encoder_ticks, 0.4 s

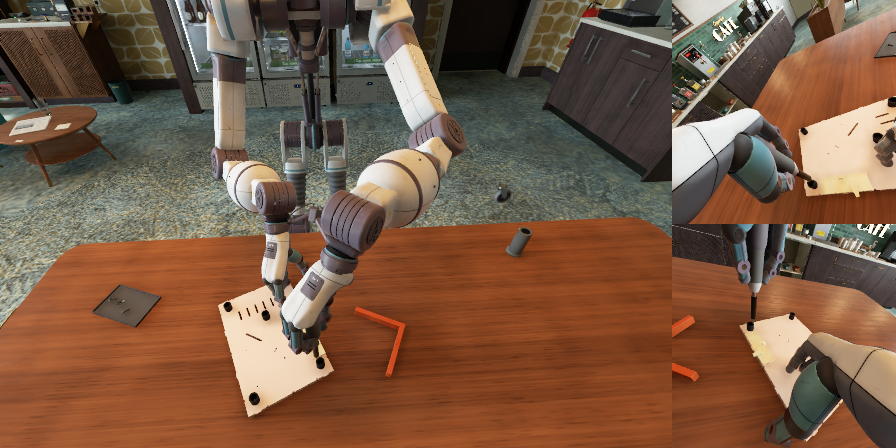R joints 23 13 -28 106 -1 -83 63, 631 -56 808, 0 30 -96, 88 -46 -14, 61, tips 21 2 153, 21 113 155, 8 54 93. L joints 62 19 -50 76 48 -66 -8, 817 2 925, 2 9 -100, -70 72 5, 18, tips 21 -38 152, 33 -80 154, 9 -74 155. Torso joints 553. Base. Camera 1112 38 1487, -73 3 -68, 5 100 -2
2307,2194,1731,3249,2040,1099,2769,61,21,2,153,21,113,155,8,54,93,2748,2261,1478,2909,2590,1296,1960,18,21,-38,152,33,-80,154,9,-74,155,553,0,0,2048

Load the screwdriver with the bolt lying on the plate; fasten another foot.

2306,2195,1731,3249,2040,1099,2769,61,21,2,153,21,114,155,8,54,92,2747,2263,1480,2899,2594,1303,1949,3,27,-70,140,29,-56,145,9,-67,152,553,0,0,2048
